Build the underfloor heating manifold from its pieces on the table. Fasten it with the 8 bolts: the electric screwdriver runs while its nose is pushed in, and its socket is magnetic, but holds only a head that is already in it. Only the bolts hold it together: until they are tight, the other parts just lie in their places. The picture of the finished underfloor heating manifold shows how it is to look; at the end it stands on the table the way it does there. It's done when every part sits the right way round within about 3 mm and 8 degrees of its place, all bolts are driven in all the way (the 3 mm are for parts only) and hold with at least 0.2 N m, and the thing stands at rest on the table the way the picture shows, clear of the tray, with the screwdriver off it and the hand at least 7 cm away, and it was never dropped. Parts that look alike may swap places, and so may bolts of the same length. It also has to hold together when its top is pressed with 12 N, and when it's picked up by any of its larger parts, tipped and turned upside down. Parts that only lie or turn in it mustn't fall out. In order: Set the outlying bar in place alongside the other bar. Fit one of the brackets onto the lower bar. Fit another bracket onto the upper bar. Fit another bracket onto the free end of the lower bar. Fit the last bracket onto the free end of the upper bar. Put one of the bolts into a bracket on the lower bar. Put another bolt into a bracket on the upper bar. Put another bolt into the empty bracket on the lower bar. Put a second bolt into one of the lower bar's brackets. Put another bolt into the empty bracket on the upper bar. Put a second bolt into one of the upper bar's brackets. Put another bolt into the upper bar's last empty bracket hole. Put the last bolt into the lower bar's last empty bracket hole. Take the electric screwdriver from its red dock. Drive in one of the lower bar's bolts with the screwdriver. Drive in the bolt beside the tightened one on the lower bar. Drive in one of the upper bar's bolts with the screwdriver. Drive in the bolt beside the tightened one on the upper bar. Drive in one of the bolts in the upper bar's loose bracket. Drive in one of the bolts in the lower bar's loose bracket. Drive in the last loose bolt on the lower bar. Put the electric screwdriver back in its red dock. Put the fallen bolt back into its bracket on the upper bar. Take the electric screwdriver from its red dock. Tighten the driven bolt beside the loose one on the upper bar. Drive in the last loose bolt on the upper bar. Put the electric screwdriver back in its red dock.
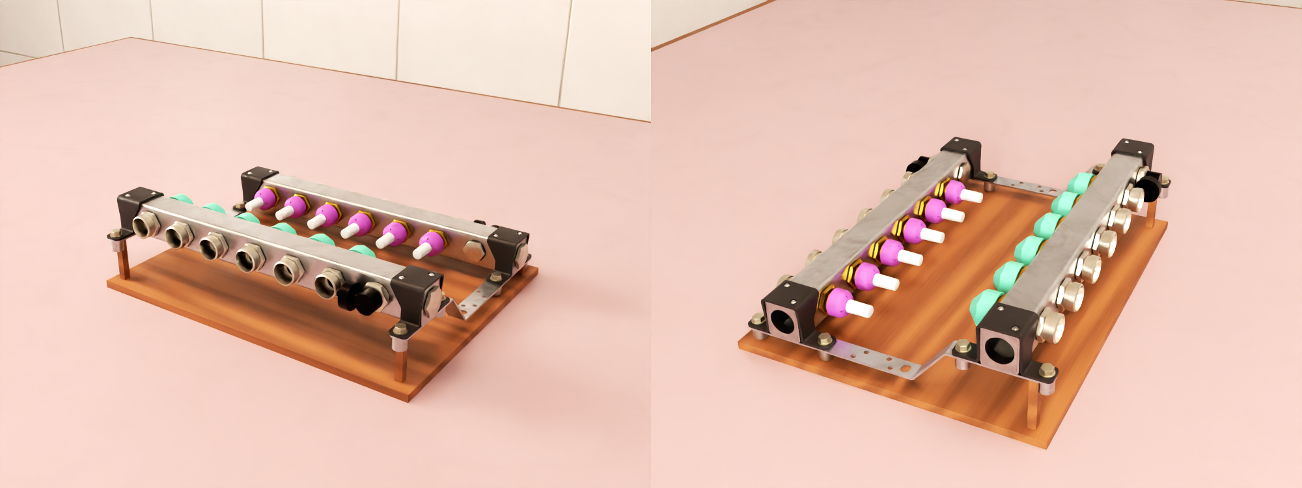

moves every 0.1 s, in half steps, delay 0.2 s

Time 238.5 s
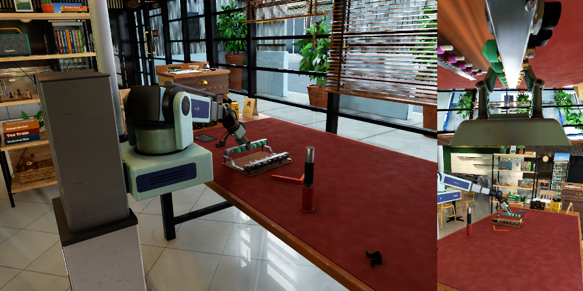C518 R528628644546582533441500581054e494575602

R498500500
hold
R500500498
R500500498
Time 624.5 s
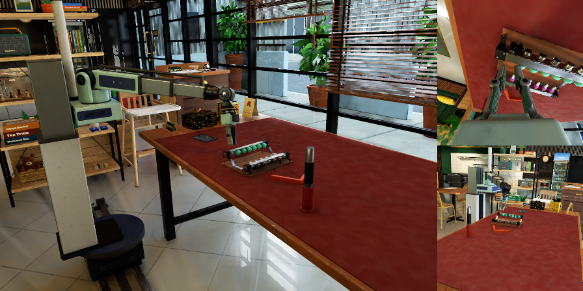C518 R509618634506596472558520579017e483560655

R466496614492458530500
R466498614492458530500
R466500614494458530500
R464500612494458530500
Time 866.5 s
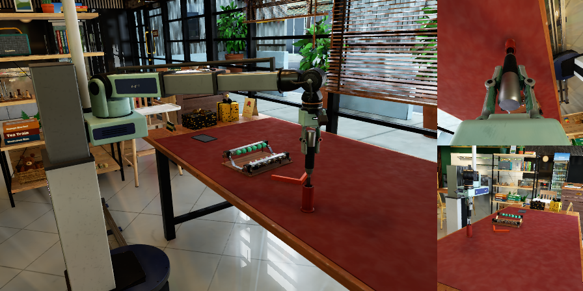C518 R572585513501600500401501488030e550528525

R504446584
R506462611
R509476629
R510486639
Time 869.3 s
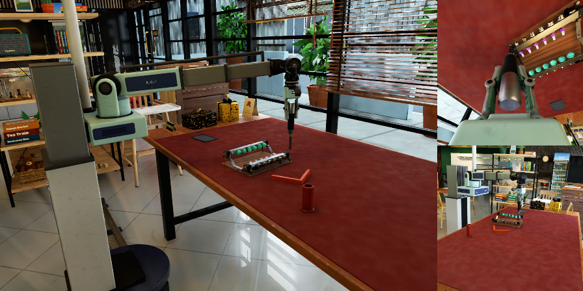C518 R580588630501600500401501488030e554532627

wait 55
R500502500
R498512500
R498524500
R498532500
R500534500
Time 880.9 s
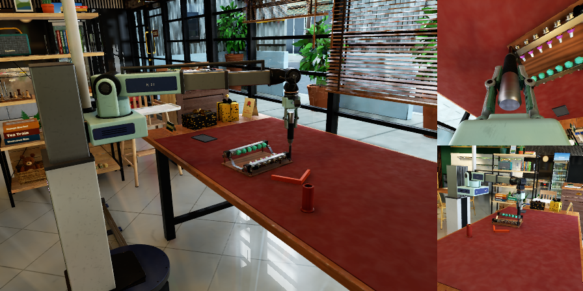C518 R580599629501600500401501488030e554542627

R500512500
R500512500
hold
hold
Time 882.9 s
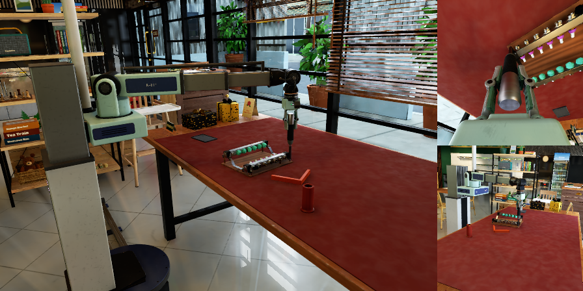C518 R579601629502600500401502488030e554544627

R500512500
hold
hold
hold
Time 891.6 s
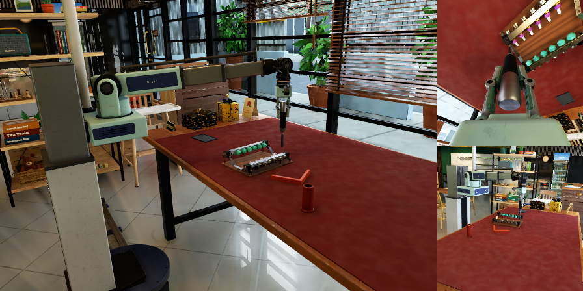C518 R572588640501600500400501500030e547532636

R503522518492518499500
R503522516490520499500
R501524512490520501500
R501524508492516501500
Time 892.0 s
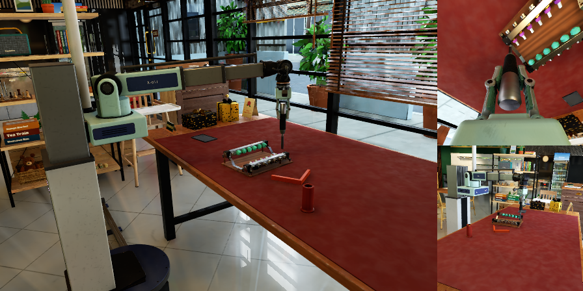C518 R572591642501600496400501508030e548535639

R500524502
R498520500
R498516500
R498510500
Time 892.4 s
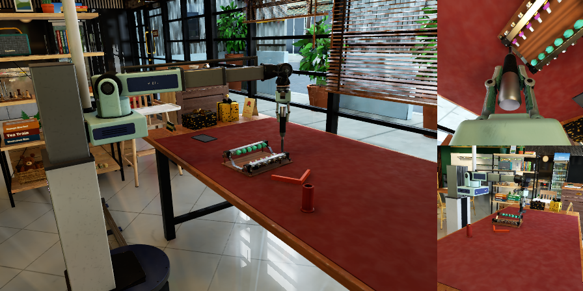C518 R573595643500600492401501516030e548538643

R500506500
R500504500
hold
hold
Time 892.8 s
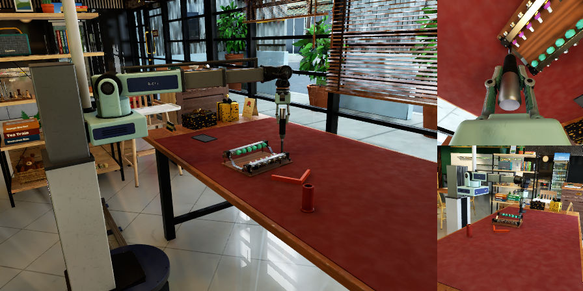C518 R572597643500600492401501516030e548541643

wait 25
R498498502500500498500
R498498504498500498500
hold
hold
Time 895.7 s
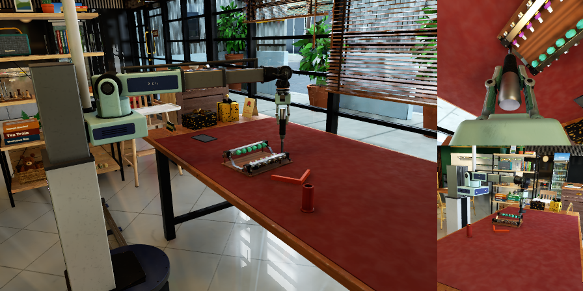C518 R572598643500600492401501516030e548541643

hold
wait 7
R500500500
R500502500
R500504500
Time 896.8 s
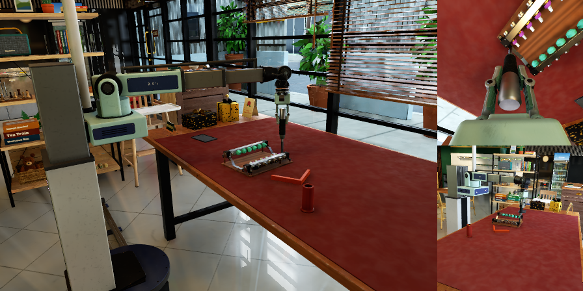C518 R572598644501600491401502516030e548541644

R500506500
hold
hold
R498500500
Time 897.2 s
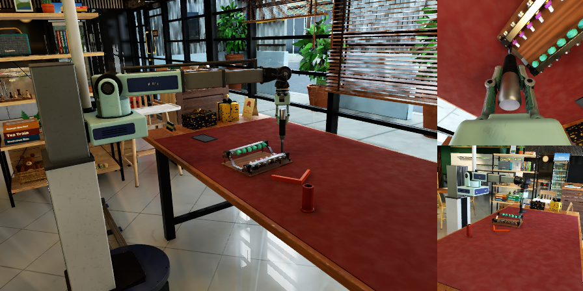C518 R572599644501600491401502516030e548542644

hold
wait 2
R500498500
hold
hold
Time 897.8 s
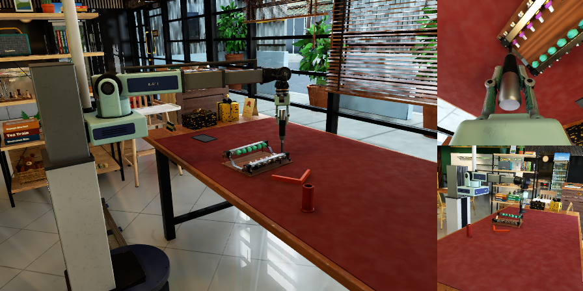C518 R572599644501600491401502516030e547542644

hold
hold
R499500492506500498500
R497500486510500499500
R497502480514500499500
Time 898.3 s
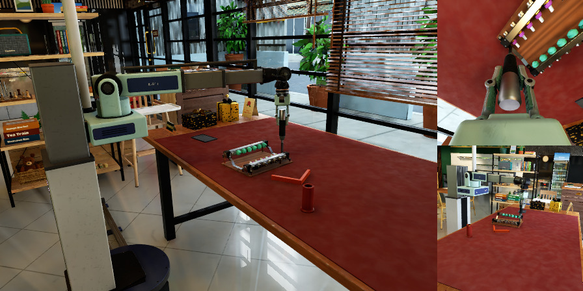C518 R572599644501600491401502516030e548542644

R500502478514500499500
R501506484
R503510490506500500500
R502512496
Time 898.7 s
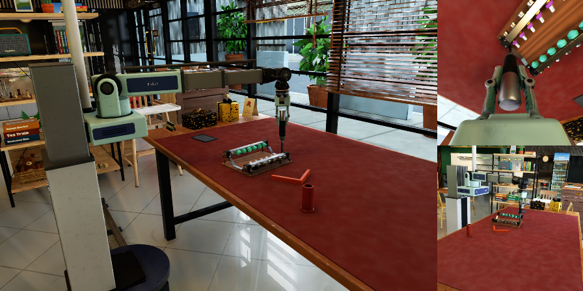C518 R572599641502600497401502516030e547542638

R502512498
hold
R500512500
hold
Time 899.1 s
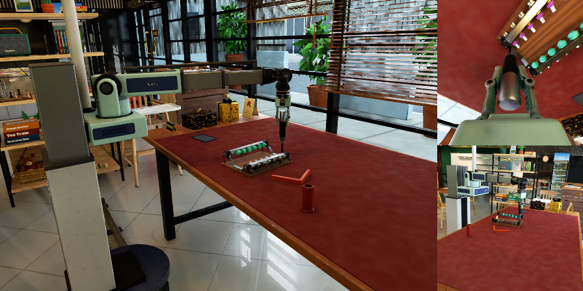C518 R572600640501600500401501516030e547543636

hold
R500510500
hold
hold
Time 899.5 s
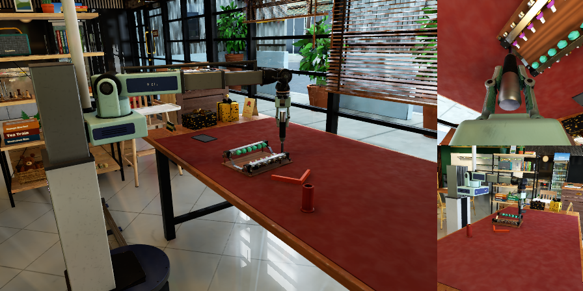C518 R572600640502600500401502516030e547543636

R502510500
hold
R502510500
hold
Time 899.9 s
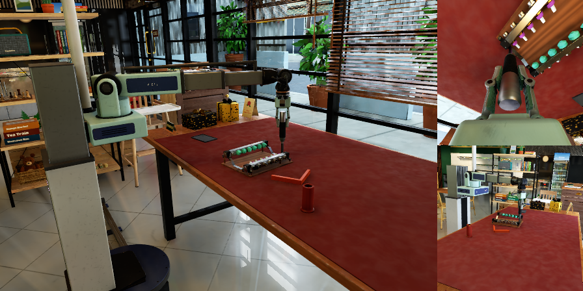C518 R572600640502600500401502516030e547543636

R500510500
hold
R500510500
hold
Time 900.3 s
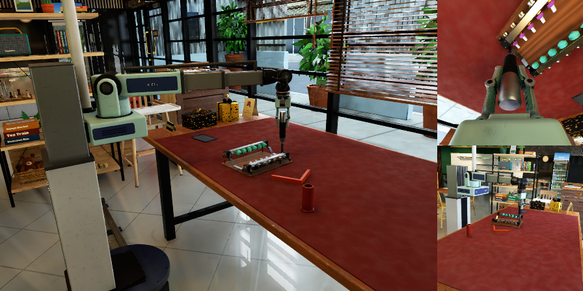C518 R572600640501600500401501516030e547544636

hold
R500510500
hold
R500510500
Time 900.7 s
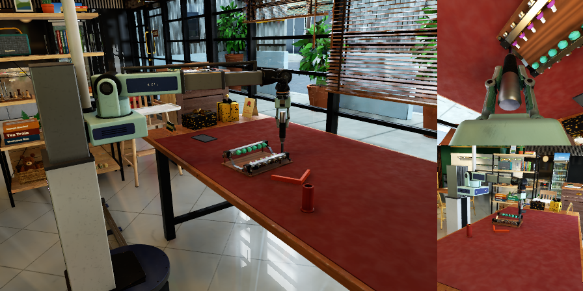C518 R572601640502600500401502516030e547544636

R502510500
R502510500
hold
R500510500
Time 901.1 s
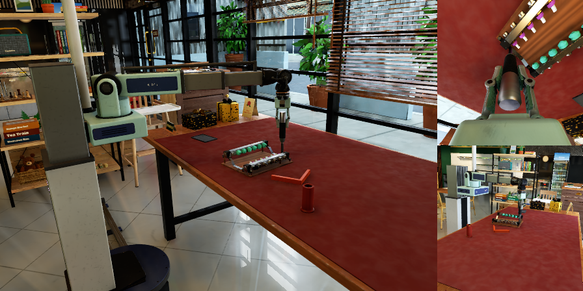C518 R572601640502600500401502516030e547544636

hold
hold
hold
hold
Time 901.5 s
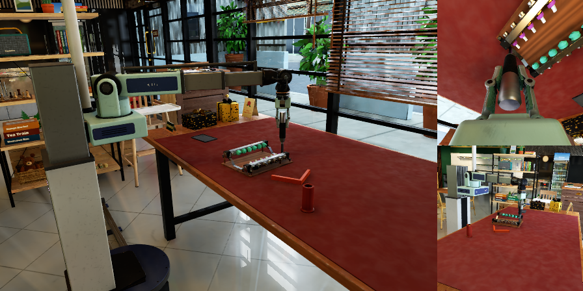C518 R572601640502600500401502516030e547544636

hold
hold
hold
hold
hold
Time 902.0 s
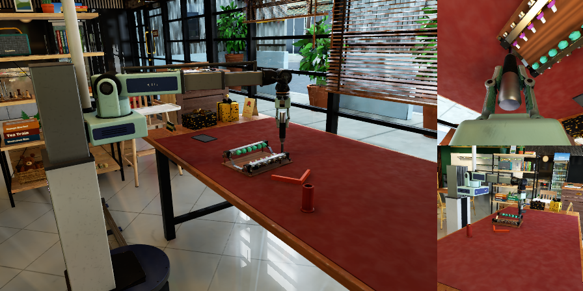C518 R572601640502600500401502516030e547544636

hold
hold
hold
hold
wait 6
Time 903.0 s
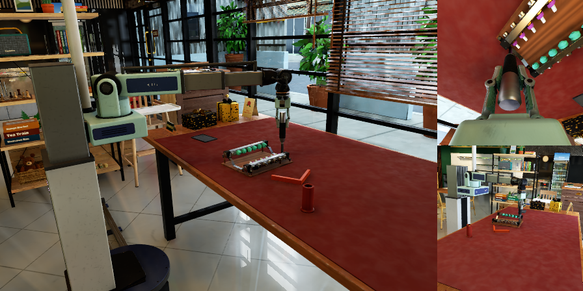C518 R572601640502600500401502516030e547544636

hold
hold
hold
hold
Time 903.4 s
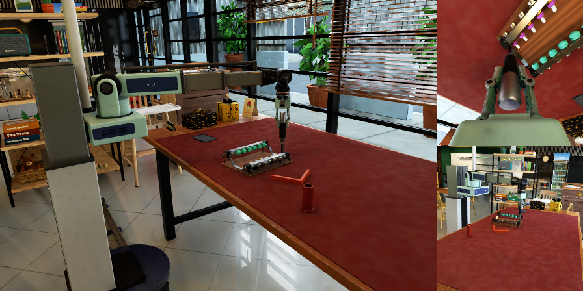C518 R572601640502600500401502516030e547544636

hold
hold
hold
hold
hold
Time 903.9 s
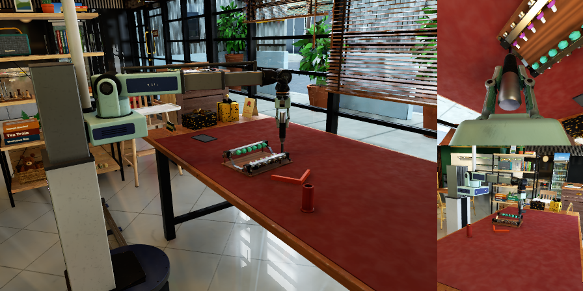C518 R572601640502600500401502516030e547544636

hold
hold
hold
hold
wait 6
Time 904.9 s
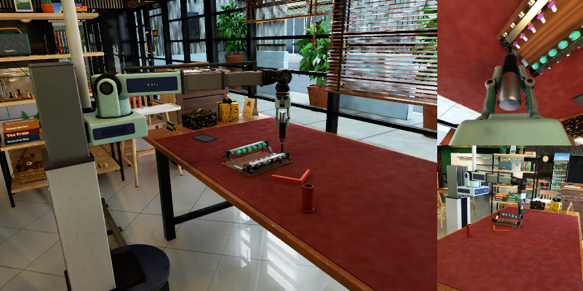C518 R572601640502600500401502516030e547544636

hold
hold
hold
hold
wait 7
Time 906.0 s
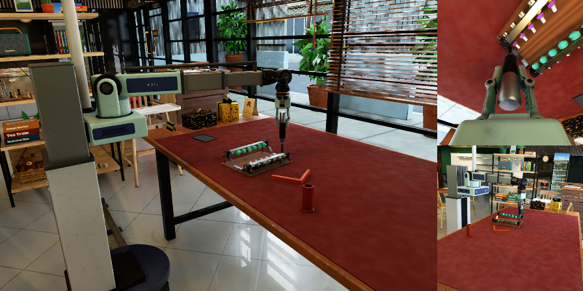C518 R572601640502600500401502516030e547544636

R502502500
R502488500
R500468498
R500448498
R494426504502498500500
R481414517502496498500
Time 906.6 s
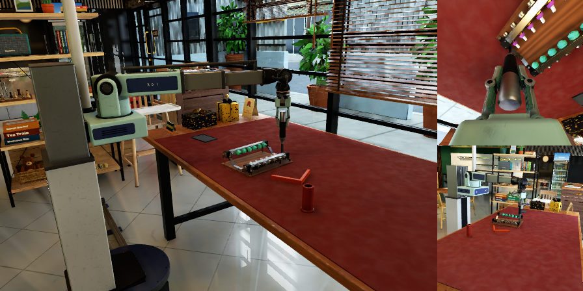C518 R572600640501600500401501516030e547543636

R463414536504494498500
R444420556506490498500
R431434567508488499500
R431454571508488499500
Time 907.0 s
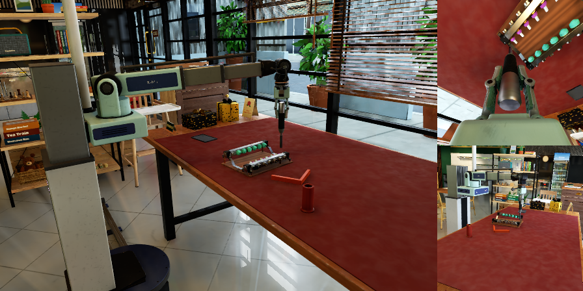C518 R570588642502600501401502514030e544532637

R444478560506492498500
R461500545504494498500
R478512527
R489512513
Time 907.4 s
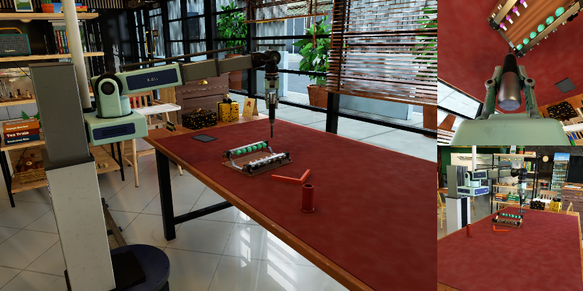C518 R560579652503600505400502508030e534525644

R496506506502500500500
hold
hold
hold
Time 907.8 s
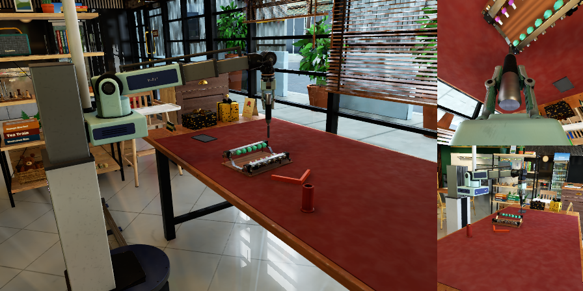C518 R557581656503600506400503507030e531527646

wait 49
R498506502500498500500
R498518504500496498500
R498528504498494498500
R496534504498492496500
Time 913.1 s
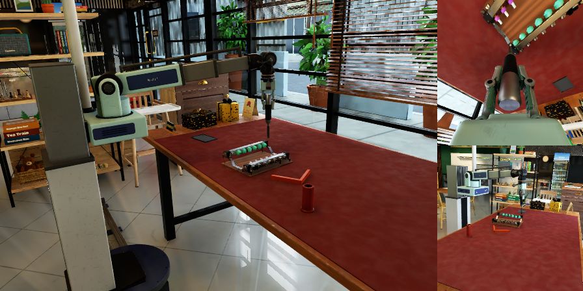C518 R557582656503600506400503507030e531527646

R496534504
R498530502
R500522502
R500518500
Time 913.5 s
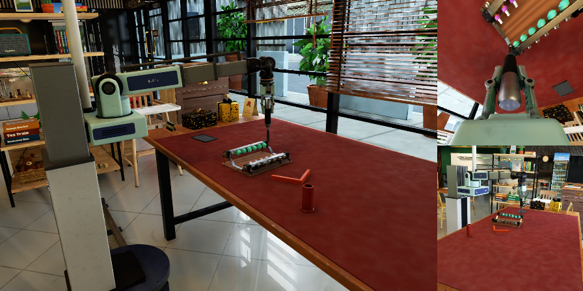C518 R556587657505600506400504503030e530531647

R500512500
R500508500
R500504500
hold
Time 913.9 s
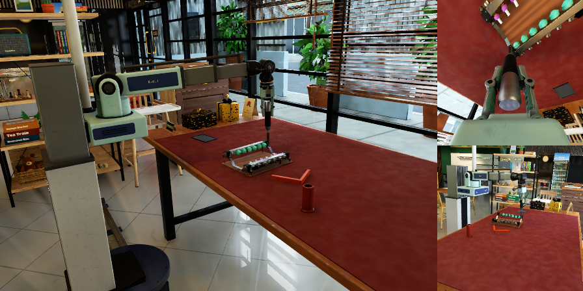C518 R556590657505600506400504503030e530535647

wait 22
R500500500
R500502500
R500504500
R498506500
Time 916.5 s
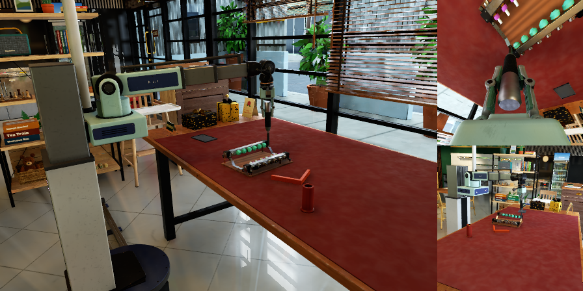C518 R556591657505600506400504503030e530535647

hold
hold
R500500500
hold
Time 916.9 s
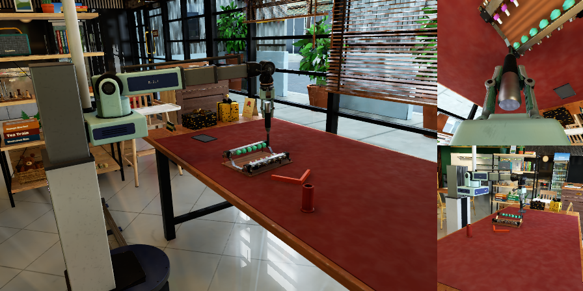C518 R556592657505600506400505503030e529536647

hold
hold
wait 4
R500498502
R503500510494500504500
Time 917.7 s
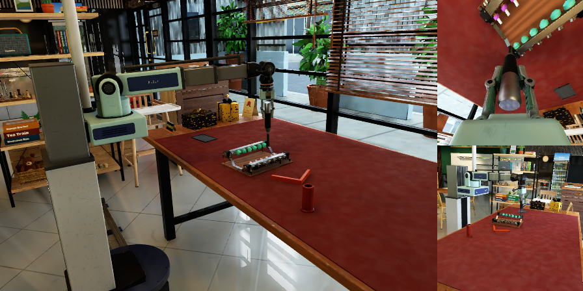C518 R556592657505600506400504503030e530536647

R509502519488500505500
R509506519488500505500
R507508513
R504512506
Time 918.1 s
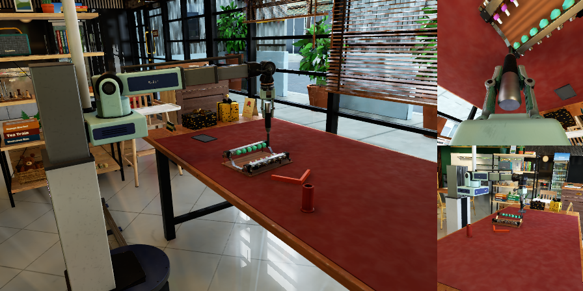C518 R557592658503600502400503503030e531536650

R502512502
R502512502
R502512500500500500500
hold
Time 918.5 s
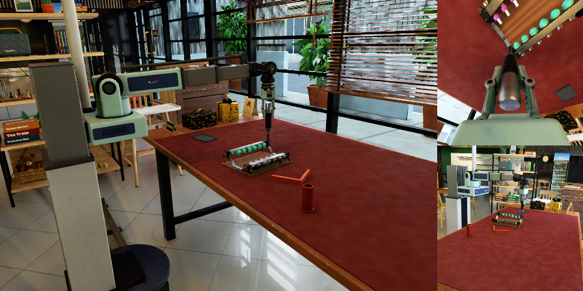C518 R557593660502600499400502503030e533537653

R500510500
R500510500
hold
R500510500
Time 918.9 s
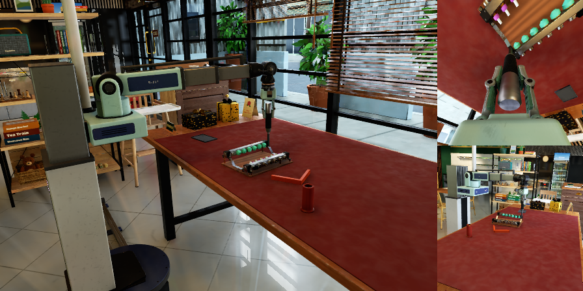C518 R557593660502600499400502503030e533537653

hold
R500510500
hold
R500512500
